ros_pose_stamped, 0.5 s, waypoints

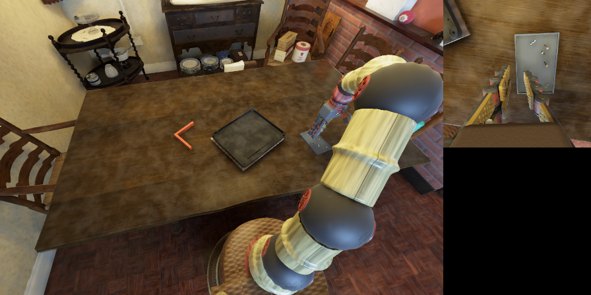R 491 -405 853, 1 4 -100, 17 -98 -4, 24. Base. Camera 46 171 1528, 56 -13 -82, -22 -97 0
pose: {position: {x: 0.4913, y: -0.4046, z: 0.8530}, orientation: {x: -0.996, y: -0.085, z: -0.004, w: 0.019}}
gripper: {position: 0.0239}
base: {forward: 0.0000, left: 0.0000, turn_left: 0.000}

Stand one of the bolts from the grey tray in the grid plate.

pose: {position: {x: 0.4718, y: -0.4453, z: 0.8210}, orientation: {x: -0.979, y: 0.202, z: 0.000, w: -0.001}}
base: {forward: 0.0000, left: -0.0005, turn_left: 0.000}
